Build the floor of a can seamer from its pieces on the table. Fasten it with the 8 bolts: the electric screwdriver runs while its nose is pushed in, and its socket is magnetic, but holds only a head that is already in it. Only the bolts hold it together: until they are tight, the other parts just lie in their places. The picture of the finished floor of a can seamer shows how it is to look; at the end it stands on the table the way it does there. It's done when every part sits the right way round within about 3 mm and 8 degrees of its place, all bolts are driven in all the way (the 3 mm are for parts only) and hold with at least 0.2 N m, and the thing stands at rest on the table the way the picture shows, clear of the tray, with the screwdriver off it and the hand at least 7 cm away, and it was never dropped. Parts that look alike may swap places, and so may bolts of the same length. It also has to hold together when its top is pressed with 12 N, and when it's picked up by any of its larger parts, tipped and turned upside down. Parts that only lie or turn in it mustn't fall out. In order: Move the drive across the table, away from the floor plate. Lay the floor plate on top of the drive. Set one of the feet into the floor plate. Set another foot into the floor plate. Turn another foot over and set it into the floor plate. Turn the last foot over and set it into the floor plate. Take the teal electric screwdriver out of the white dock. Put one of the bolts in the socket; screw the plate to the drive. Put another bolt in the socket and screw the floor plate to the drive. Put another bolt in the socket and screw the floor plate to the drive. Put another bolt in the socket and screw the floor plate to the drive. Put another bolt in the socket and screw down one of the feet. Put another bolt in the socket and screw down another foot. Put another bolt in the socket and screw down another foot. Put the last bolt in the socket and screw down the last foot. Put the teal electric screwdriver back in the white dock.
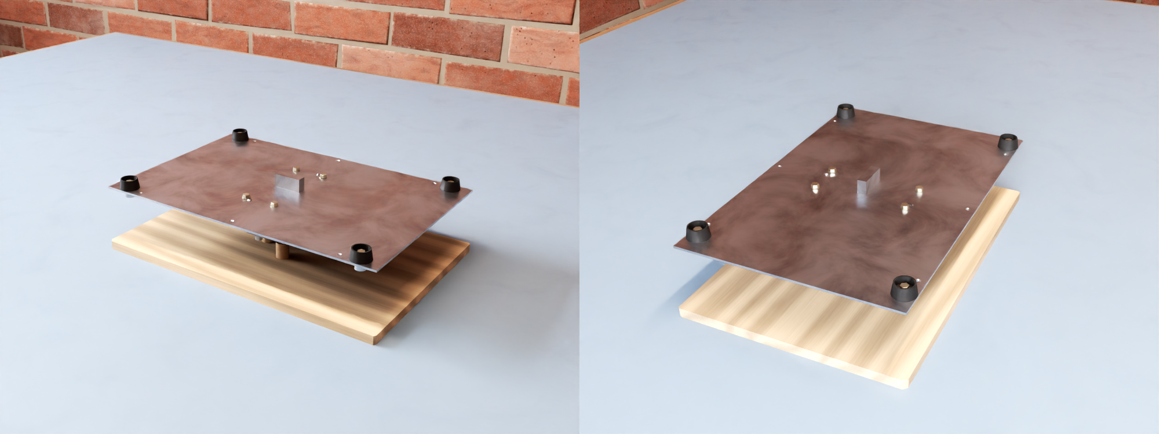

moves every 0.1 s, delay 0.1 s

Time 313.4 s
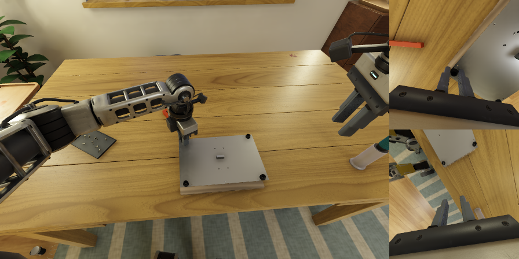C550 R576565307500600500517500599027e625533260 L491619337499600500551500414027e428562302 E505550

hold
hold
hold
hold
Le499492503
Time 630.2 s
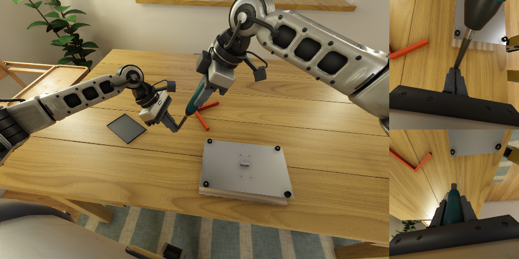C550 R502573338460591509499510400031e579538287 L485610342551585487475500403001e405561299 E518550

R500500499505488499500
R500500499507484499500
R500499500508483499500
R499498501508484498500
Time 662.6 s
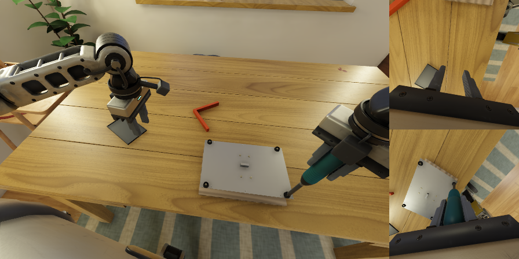C550 R567580291499600501562501422031e624535246 L462593329500600500475500403040e397549299 E518550

hold
R500501499
R500502499
hold
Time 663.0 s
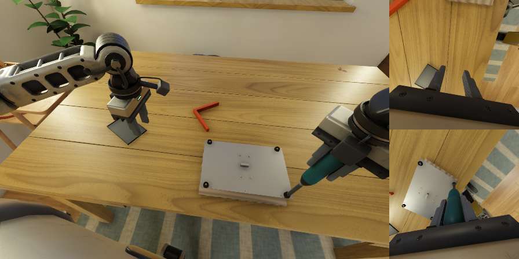C550 R567581291499600501562501422031e624535246 L462593329500600500475500403040e397549299 E518550

hold
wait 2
Re497511503
hold
hold
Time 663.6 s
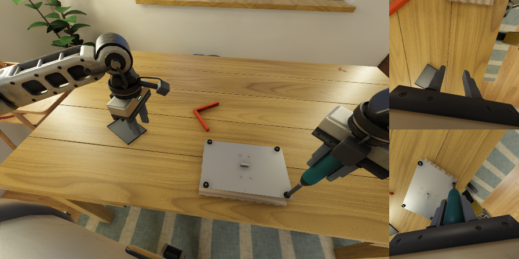C550 R567581291500600501562501422031e623538247 L462593329500600500475500403040e397549299 E518550

hold
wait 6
R500500501
R499500502
R498500502
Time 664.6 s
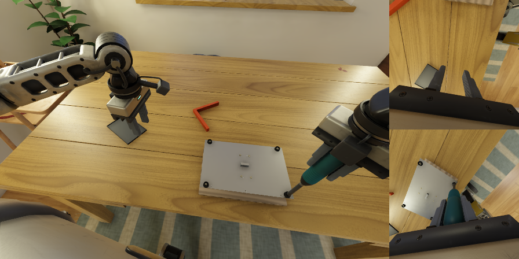C550 R567581291500600500562500422031e623538247 L462593329500600500475500403040e397548299 E518550

R498500502
R499500501
R501500499
hold
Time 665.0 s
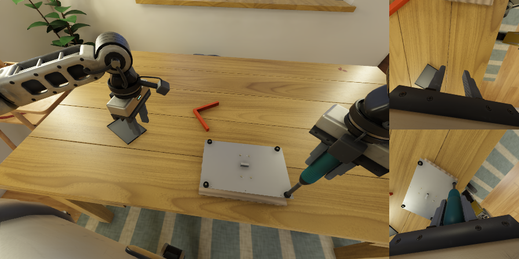C550 R566581292500600500562500422031e623538248 L462593329500600500475500403040e397548299 E518550

hold
hold
hold
Re498507502
hold
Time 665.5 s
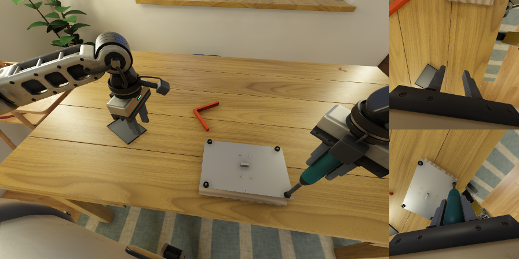C550 R567581291500600500562500422031e623538247 L462593329500600500475500403040e397548299 E518550

hold
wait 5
R500501500
R500502500
hold
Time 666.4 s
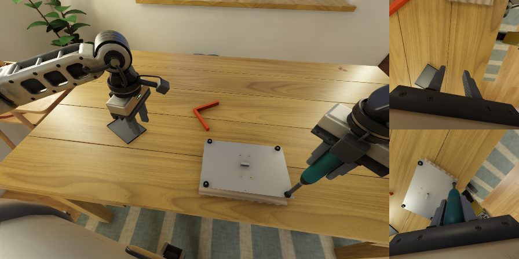C550 R567580292500600500562500422031e623539248 L462592329500600500475500403040e397548299 E518550

R500503500
R500503500
R500503500
R500503500
hold
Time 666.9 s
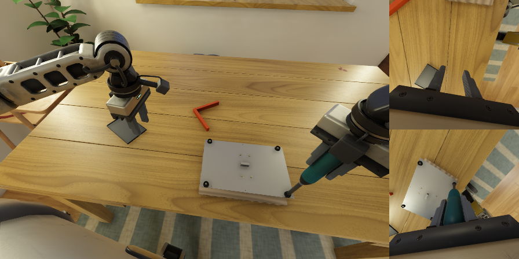C550 R567581292500600500562500422031e623539248 L462592329500600500475500403040e397548299 E518550

R500503500
hold
R500503500
hold
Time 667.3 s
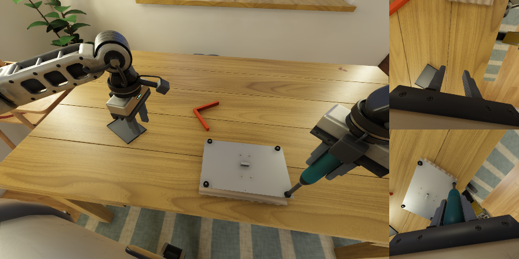C550 R567581292500600500562500422031e623539248 L462592329500600500475500403040e397548299 E518550

R500503500
hold
R500503500
hold
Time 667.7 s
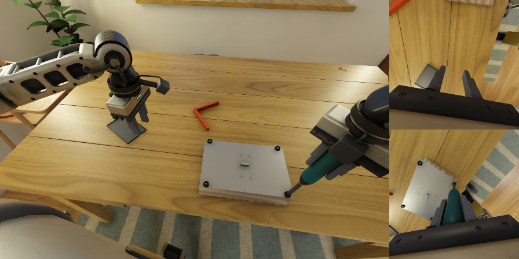C550 R567581292500600500562500422031e623539248 L462592329500600500475500403040e397548299 E518550

R500504500
hold
hold
hold
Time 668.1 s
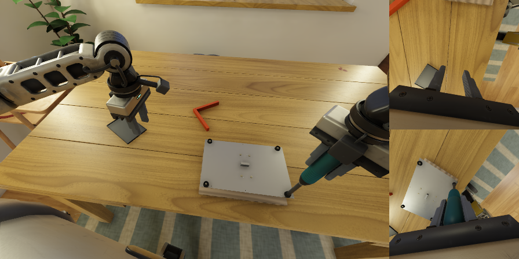C550 R567581292500600500562500422031e623539248 L462592329500600500475500403040e397548299 E518550

hold
hold
R500504500
hold
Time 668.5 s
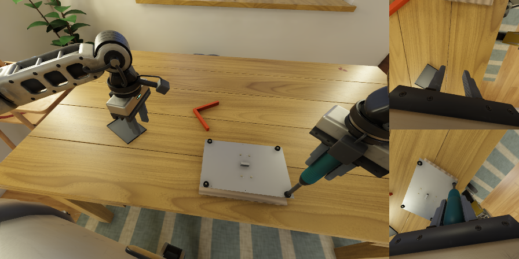C550 R567581292500600500562500422031e623539248 L462592329500600500475500403040e397548299 E518550

hold
hold
hold
R500504500
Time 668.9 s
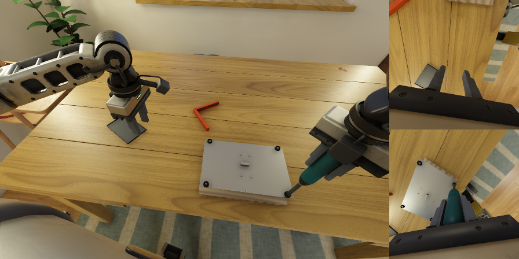C550 R567581292500600500562500422031e623539248 L462592329500600500475500403040e397548299 E518550

hold
hold
hold
hold
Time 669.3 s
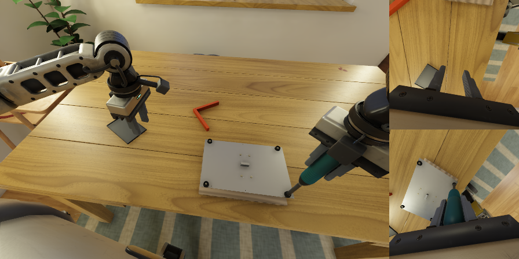C550 R567582292500600500562500422031e623540248 L462592329500600500475500403040e397548299 E518550

R500504500
hold
hold
hold
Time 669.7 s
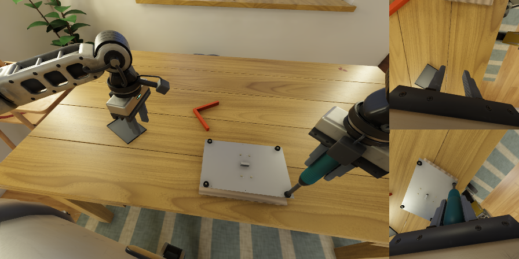C550 R567582292500600500562500422031e623540248 L462592329500600500475500403040e397548299 E518550

hold
hold
hold
hold
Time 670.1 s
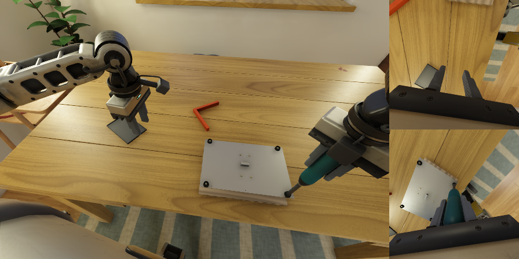C550 R567582292500600500563500422031e623540248 L462592329500600500475500403040e397548299 E518550

hold
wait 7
Re491536501
hold
hold
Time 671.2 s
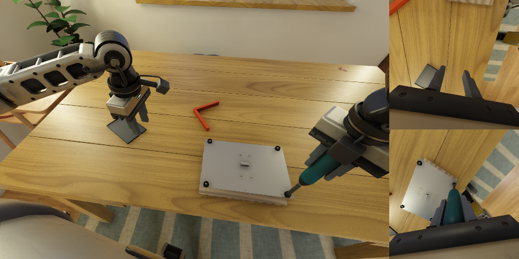C550 R567582292500600500562500422031e620548248 L462592329500600501475500403040e397548299 E518550

hold
hold
R500504500
hold
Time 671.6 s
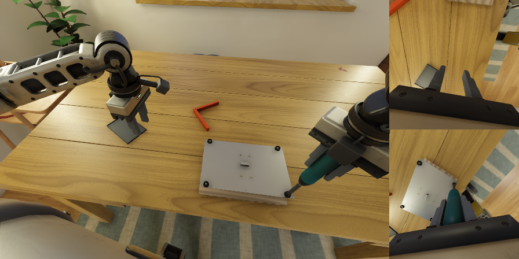C550 R567582292500600500562500422031e620548248 L462592329500600500475500403040e397548299 E518550

hold
hold
R500500500
R501495500e502493501
R501492500
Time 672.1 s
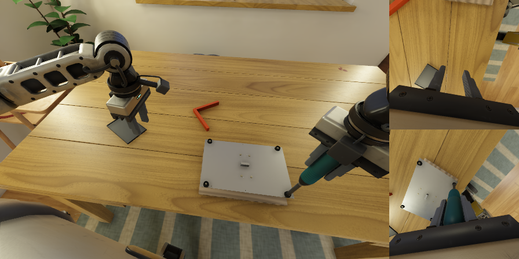C550 R567581292500600500562500422031e621547248 L462592329500600500475500403040e397548299 E518550

R500488500e502487503
R499480500e501481505
R499474500e502477505
R499474500e502476505
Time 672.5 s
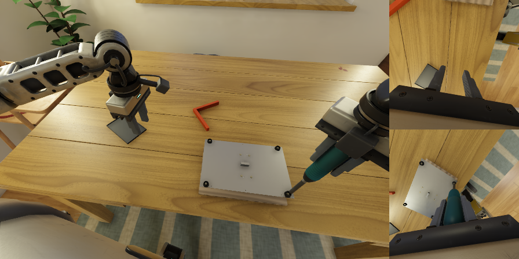C550 R567574291500600500562500422031e621540250 L462592329500600500475500403040e397548299 E518550

R499479500e501478503
R499487500
hold
R500500500
